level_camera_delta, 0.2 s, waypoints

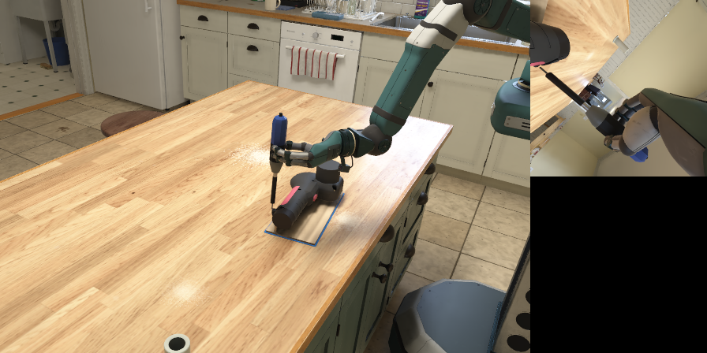R 52 439 950, -96 -1 28, -28 -2 -96, 26, tips 15 25 124, 23 66 126, 6 66 125. Base. Camera 653, 2 47 88, 100 -4 0

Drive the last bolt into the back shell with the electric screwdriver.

R503499501500500500485t502528491i498485495m500486494
